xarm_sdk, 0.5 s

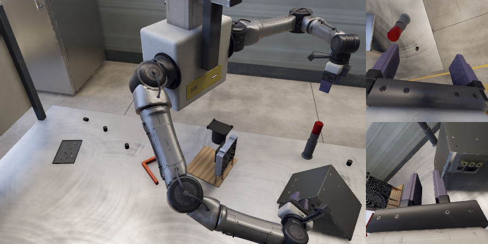R 560 -70 146, -28 94 -18, 88 18 -45, 24. L 421 401 319, 0 0 -100, 0 100 0, 94. Base. Camera 672 -744 960, -53 56 -64, 73 68 -1
right.set_servo_cartesian([559.8, -70.3, 146.3, -111.8, -61.2, 35.8])
right.set_gripper_position(215)
left.set_servo_cartesian([420.7, 401.0, 319.5, -179.8, -0.3, -179.8])
left.set_gripper_position(850)
base.move(0.0, 0.0, 0.0)

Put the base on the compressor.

right.set_servo_cartesian([550.4, -40.1, 85.5, -92.1, -50.7, 8.5])
left.set_servo_cartesian([420.7, 400.8, 320.3, -179.8, -0.3, -179.8])
base.move(0.0, 0.1, 0.0)
